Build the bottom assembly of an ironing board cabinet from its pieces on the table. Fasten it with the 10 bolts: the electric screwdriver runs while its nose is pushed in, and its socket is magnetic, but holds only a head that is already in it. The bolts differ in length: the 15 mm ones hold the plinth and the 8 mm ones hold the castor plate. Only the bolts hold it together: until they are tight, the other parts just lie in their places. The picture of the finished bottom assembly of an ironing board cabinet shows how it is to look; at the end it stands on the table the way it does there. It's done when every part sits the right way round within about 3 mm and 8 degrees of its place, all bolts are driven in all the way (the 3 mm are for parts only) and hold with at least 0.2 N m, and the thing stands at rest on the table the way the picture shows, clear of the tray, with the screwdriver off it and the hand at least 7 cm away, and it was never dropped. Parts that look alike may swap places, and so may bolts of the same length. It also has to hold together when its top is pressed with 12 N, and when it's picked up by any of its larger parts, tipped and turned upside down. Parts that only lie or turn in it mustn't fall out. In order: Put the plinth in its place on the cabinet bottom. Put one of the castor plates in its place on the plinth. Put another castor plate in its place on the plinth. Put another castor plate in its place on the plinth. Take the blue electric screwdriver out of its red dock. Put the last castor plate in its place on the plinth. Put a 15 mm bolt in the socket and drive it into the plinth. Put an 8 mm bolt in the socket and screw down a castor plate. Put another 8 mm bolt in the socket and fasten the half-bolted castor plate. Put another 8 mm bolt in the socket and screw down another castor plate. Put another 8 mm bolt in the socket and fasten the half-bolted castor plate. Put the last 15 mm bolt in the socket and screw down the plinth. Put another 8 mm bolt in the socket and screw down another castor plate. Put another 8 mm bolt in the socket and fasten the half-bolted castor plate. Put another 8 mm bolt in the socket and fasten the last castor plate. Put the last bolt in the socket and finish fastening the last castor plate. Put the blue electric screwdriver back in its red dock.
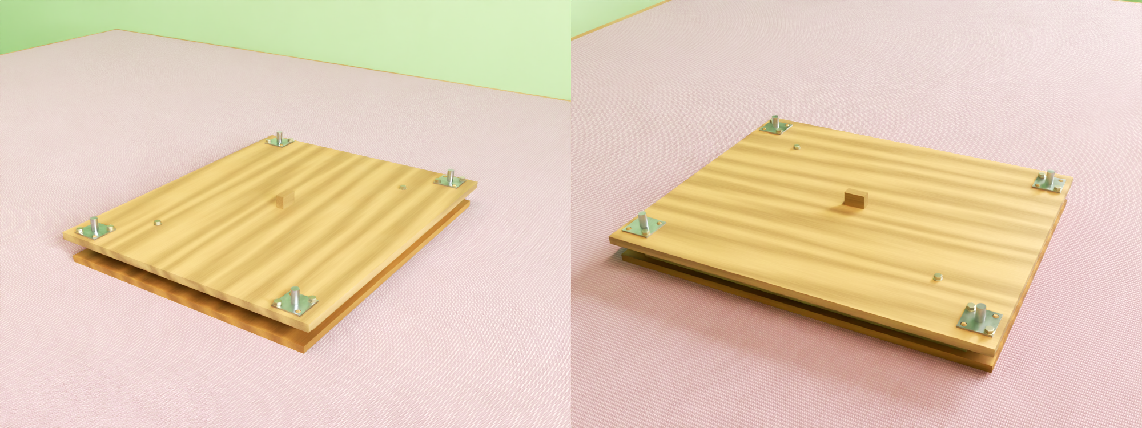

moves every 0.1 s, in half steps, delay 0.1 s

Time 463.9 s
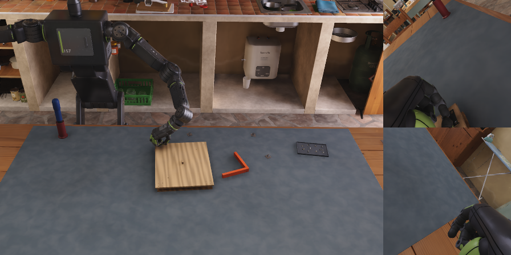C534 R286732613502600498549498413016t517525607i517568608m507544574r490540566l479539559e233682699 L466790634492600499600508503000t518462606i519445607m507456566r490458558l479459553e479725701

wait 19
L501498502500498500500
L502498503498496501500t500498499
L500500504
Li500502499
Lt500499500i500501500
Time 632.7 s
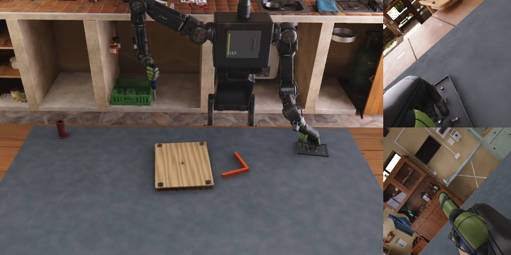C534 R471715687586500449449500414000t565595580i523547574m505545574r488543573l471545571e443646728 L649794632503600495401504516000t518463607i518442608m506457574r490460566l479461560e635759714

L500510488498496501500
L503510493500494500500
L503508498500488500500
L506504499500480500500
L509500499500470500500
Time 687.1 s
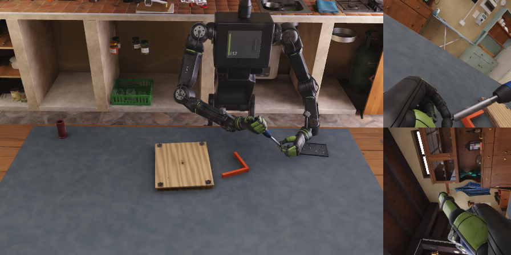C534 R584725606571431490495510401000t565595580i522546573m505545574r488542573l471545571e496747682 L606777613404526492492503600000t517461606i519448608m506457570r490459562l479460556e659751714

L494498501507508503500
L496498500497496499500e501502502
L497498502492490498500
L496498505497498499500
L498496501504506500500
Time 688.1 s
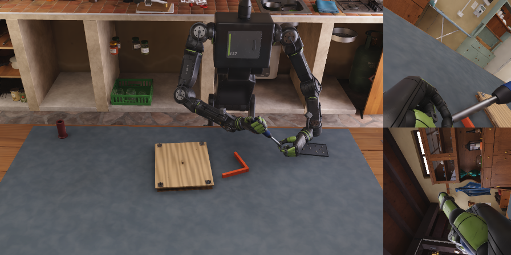C534 R584725606571430490496510401000t565595580i522546573m505545574r488542573l471545571e496747682 L605776613403526501500496600000t517461606i519448608m506457570r490459562l479460556e663749710

L501496506487484498500
L499494505485482498500
hold
L499496503501504502500
L500496500508512502500
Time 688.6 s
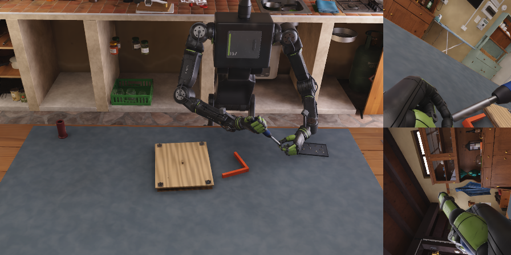C534 R584725606571430490496510401000t565595580i522546573m505545574r488542573l471545571e496747682 L606776613404526490491504600000t517461606i519448608m506457570r490459562l479460556e660751715

L500496500513514502500
hold
L499496503497498499500
L498498504493494500500
L498500504
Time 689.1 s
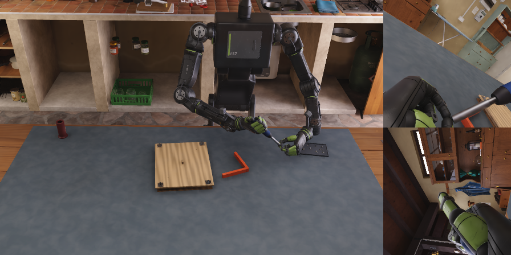C534 R584725606571430490496510401000t565595580i522546573m505545574r488542573l471545571e496747682 L606776613403526495495501600000t517461606i519448608m506457570r490459562l479460556e661750713

L498502501499498498500
L500504500
L503506501
L505508501
L508508502
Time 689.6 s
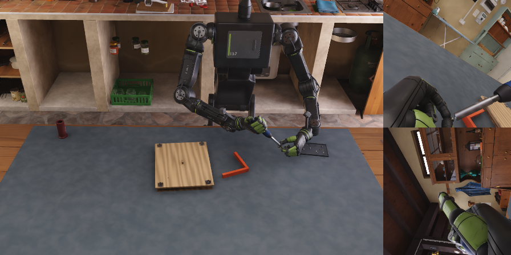C534 R584725606571430490495510401000t565595580i522546573m505545574r488542573l471545571e496747682 L606777613404526494494501600000t517461606i519448608m506457570r490459562l479460556e661751713

L507508503
L504504502
L501500502
hold
L499498503
hold
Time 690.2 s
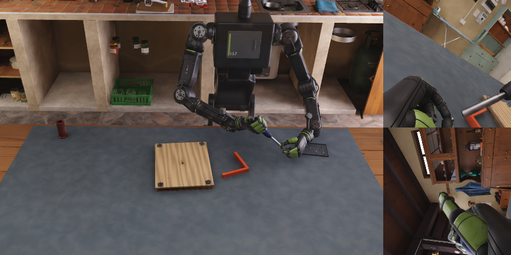C534 R584725606571430490495510401000t565595580i522546573m505545574r488542573l471545571e496747682 L608779613404526494494501600000t517461606i519448608m506457570r490459562l479460556e660751713

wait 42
Lt500499499
hold
hold
hold
hold
hold
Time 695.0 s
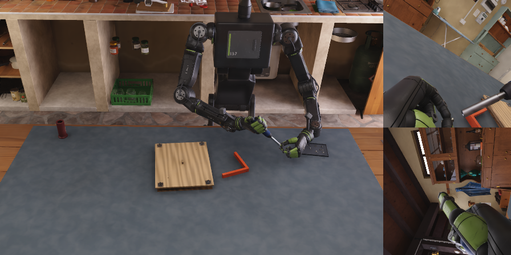C534 R584725606571430490495510401000t565595580i522546573m505545574r488542573l471545571e496747682 L608779613404526494494501600000t517461606i519448608m506457570r490459562l479460556e660751713

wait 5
R497492502
R494488501
R489484502
R484480500
R477474500500502504500
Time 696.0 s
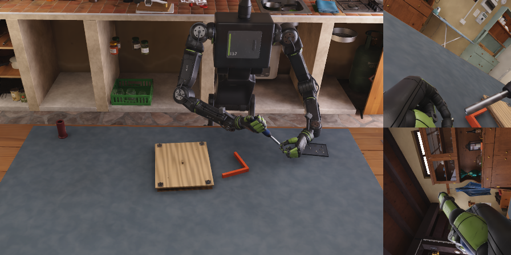C534 R583724606571430490496510401000t565595580i522546573m505545574r488542573l471545571e495747682 L608779613404526494494501600000t517461606i519448608m506457570r490459562l479460556e660751713

R471472502499502510500
R465472505499502514500
R461472505498504520500
R456472505497506525500
R456476508497506530500
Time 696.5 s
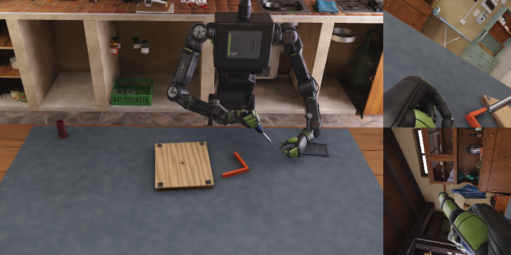C534 R575717606579440488492508401000t565595580i522546573m505545574r488542573l471545571e483745687 L608779613404526494494501600000t517461606i519448608m506457570r490459562l479460556e660751713

R456480508498504532500
R458484507498504534500
R459488506498506534500
R460492508496506533500
R462496507496506533500
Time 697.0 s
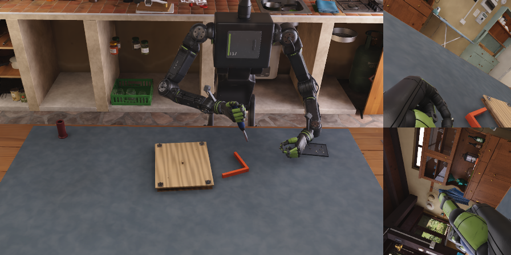C534 R564715608593467485485503401000t565595580i522546573m505545574r488542573l471545571e475745696 L608779613404526494494501600000t517461606i519448608m506457570r490459562l479460556e660751713

R463498504497506530500
R467500504500504526500
R475500501499504522500
R484500500498502513500
R492500502500502507500
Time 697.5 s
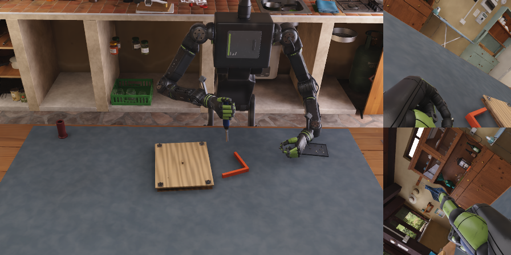C534 R556716608598490481481497402000t565595580i522546573m505545574r488542573l471545571e473745701 L608779613404526494494501600000t517461606i519448608m506457570r490459562l479460556e660751713

R497498502m500500495
Ri500499496
hold
hold
hold
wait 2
